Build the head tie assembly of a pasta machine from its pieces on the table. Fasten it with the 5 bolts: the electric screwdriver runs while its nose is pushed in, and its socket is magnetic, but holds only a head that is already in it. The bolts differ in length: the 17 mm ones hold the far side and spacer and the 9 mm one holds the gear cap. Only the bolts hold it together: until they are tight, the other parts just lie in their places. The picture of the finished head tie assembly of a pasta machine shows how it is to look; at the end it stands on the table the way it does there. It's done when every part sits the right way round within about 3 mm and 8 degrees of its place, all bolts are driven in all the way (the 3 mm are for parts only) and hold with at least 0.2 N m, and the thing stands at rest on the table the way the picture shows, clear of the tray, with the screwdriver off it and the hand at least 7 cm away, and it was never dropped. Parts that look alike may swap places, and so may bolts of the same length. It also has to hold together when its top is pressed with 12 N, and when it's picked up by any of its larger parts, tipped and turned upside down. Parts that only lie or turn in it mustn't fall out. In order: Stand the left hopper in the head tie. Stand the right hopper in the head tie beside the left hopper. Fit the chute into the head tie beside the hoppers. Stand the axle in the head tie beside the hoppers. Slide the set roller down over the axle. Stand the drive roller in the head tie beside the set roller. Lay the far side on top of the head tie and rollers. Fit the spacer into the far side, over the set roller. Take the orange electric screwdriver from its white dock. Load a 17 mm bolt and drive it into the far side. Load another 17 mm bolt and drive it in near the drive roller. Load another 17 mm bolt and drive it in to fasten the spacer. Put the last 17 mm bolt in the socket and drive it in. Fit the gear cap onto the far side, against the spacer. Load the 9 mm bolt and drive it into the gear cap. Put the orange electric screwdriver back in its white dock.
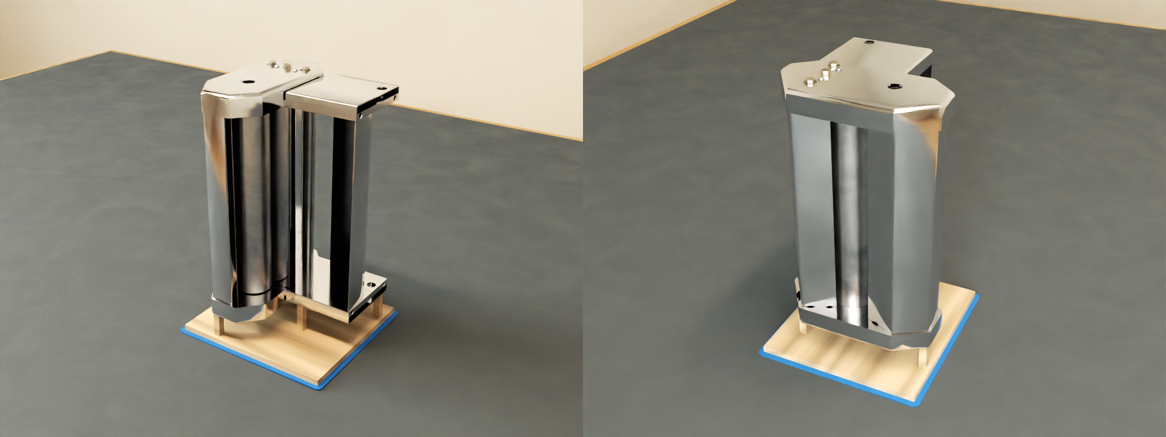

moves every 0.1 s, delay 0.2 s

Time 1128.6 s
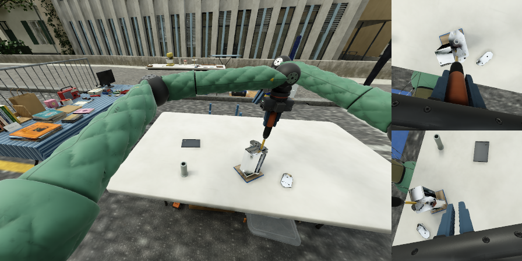C534 R585573426456589487472500596010e652548316 L586580378502600499599498486030e458535370

L498496500
hold
hold
hold
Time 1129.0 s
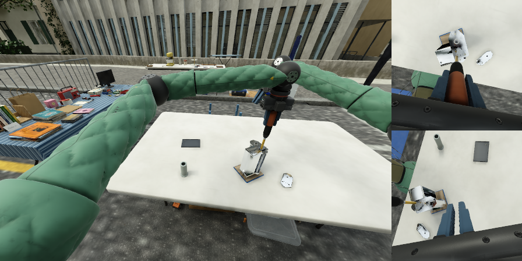C534 R585573426456589487472500596010e652548316 L586580378502600498599498486030e458535370

hold
L499496499
hold
hold
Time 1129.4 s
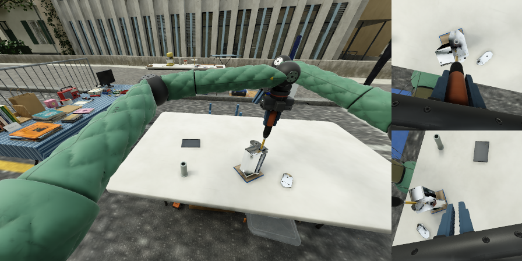C534 R585573426456589487472500596010e652548315 L586580378502600499599498486030e458535370

hold
hold
hold
hold
hold
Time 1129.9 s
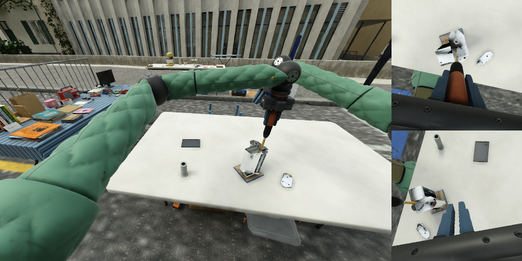C534 R585573426456589487472500596010e652548315 L586579378502600499599498486030e458535370

hold
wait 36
L498490499
L499477499
L496468501501502499500
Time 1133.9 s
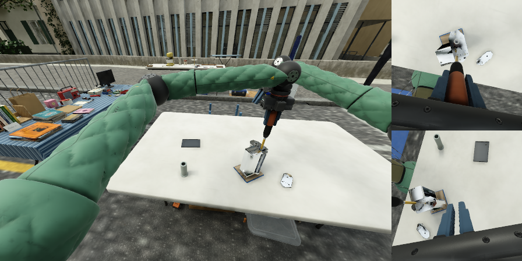C534 R585573426456589487472500596010e652548316 L586579378502600499599498486030e458535370

L490468505502506497500
L479475513503511494500
L469483521504516491500
R501502496500499499504 L461488526505520490500
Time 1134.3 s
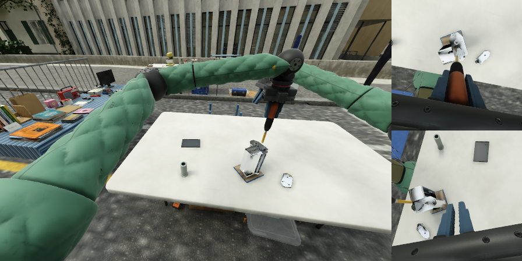C534 R585573426456589487472500596010e651548316 L584568379504600501598497482030e456529369

R506509489501497499500 L459487527507521489500
R515517479501495499514 L459485526508522489500
R523525470502494498500 L458484526509522490500
R526530465502493497509 L458485526511522490500
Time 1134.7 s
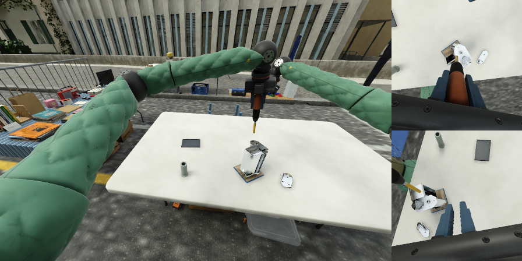C534 R587575424457589487470500595014e654549314 L569563390519598506588485454030e435533371

R527531464502492497500 L456488527512522490500
R524530465502491498510e518514477 L456489527512521490500
R523531466501491498500 L456488528513520490500
R525531465501491497510 L458487528514519491500
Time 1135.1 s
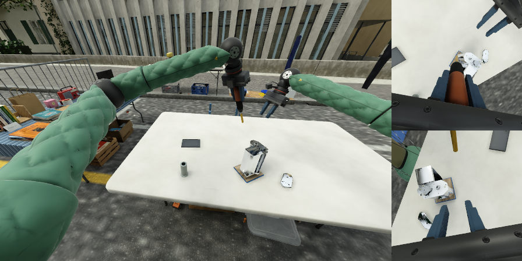C534 R598588410462591485460498592033e665555301 L551557402537592512564484425030e411540369

R526530465501492497500 L462488526514517492500
R527529465501492498510 L470488521512514493500
R528527465501491498500 L479491514509510495500
R529527465501491498510 L487494507506505498500
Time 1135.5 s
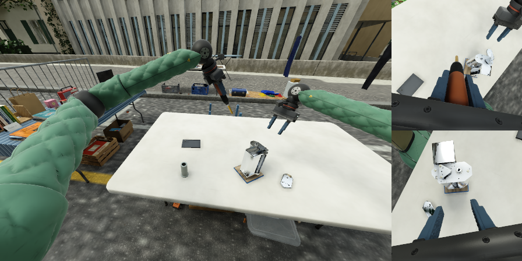C534 R609603394468593483448498585053e675561286 L533553415553583516538494408030e392549365

R529528465501492498500e512506475 L494497502502502499500
R528530464501492497503 Le505505502
R526528465500491497500
R524527466500491498500
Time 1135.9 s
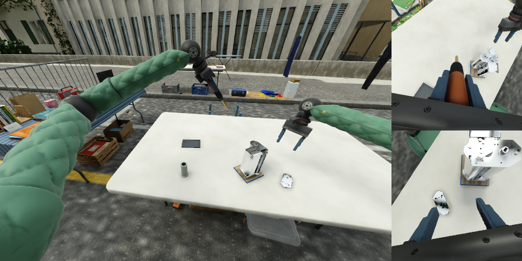C534 R622616379473594481437498578073e683563271 L527550420558579518528501404030e386552363

R522525470500492498500
R519518477500494498500
R512512484500496499500
R507507491
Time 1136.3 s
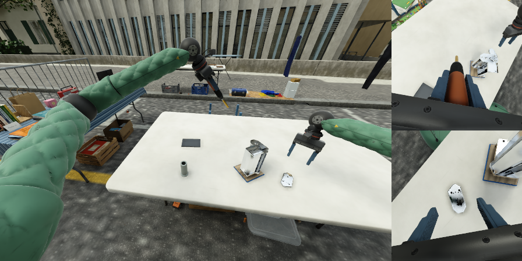C534 R633628365479595478427500569076e687564258 L527549420558579518528501404030e386550363

hold
R499499499
hold
hold
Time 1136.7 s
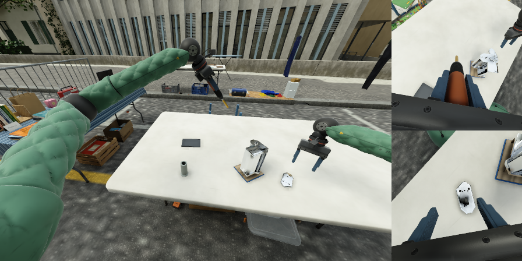C534 R637632361480595477425500566076e688565254 L527550420558579518528501404030e386550363

hold
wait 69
R499506501502499498500
R499518505506499495500
R498528509509499492500
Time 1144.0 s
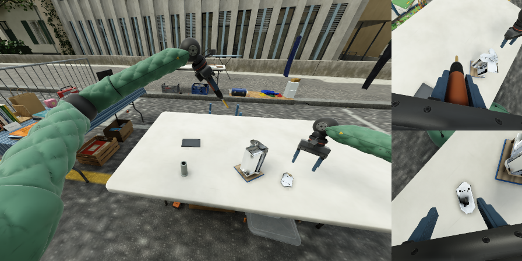C534 R637632361480595477425500566076e688565254 L527550420558579518528501404030e386550363

R498535512511499491500
R498538512511499491500
R498536510510499492500
R498531507508499493500
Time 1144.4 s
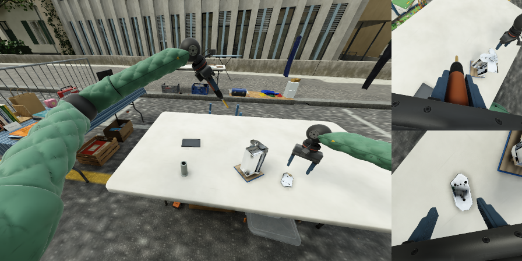C534 R637644365491599488424500565076e688568255 L527550420558579518528501404030e386550363

R500524505505500496500e496508511
R500520503503500498500
R499515501
R499510499
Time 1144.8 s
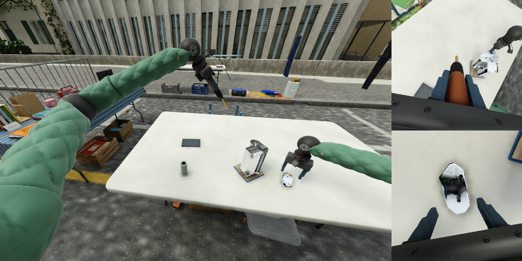C534 R637659369500600499423501564076e687572257 L527549420558579518528501404030e386550363

R500506498
R500504499
R500503500
R500502500
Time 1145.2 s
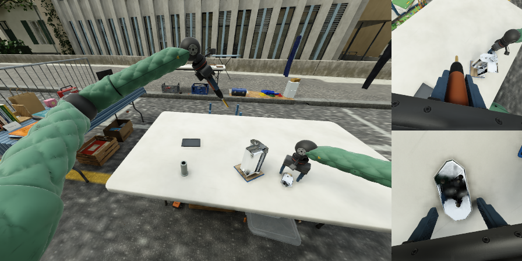C534 R637664369501600500423501564076e686573258 L527549420558579518528501404030e386550363

hold
hold
hold
hold
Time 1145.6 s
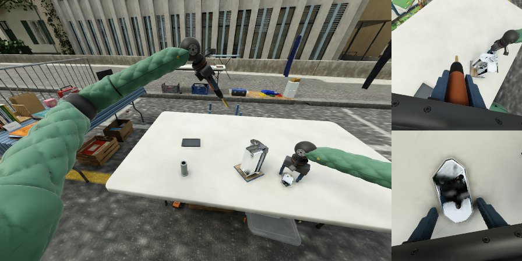C534 R637666369501600500423500564076e686574258 L527549420558579518528501404030e386550363

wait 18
R499499499
R499500499
R499500499
R499501499
R499502499
R499498499
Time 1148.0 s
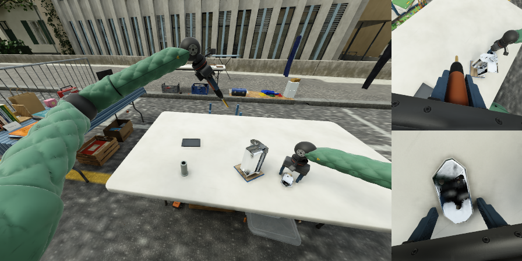C534 R637666369501600501423500564076e686574258 L527549420558579518528501404030e386550363

hold
hold
hold
hold
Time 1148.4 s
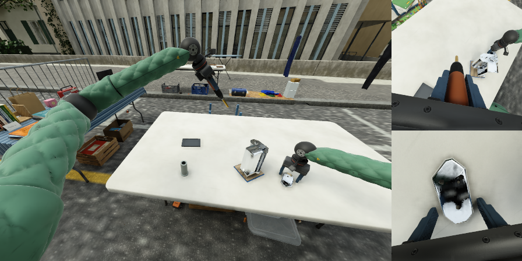C534 R637666369501600501423500564076e686574258 L527549420558579518528501404030e386550363

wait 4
R500498499500500500460
R500497499500500500460
R499496499500500499460
R499496499500500499490
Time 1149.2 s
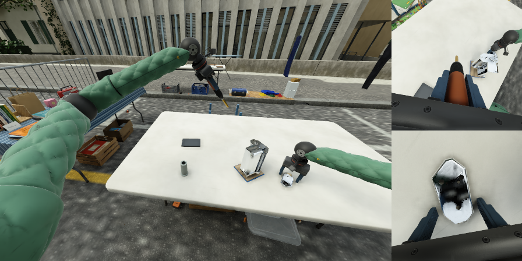C534 R637666369501600500423500564068e686574258 L527549420558579518528501404030e386550363

R499497500500500500490
R499498500501500500490
hold
R499498499500500500500
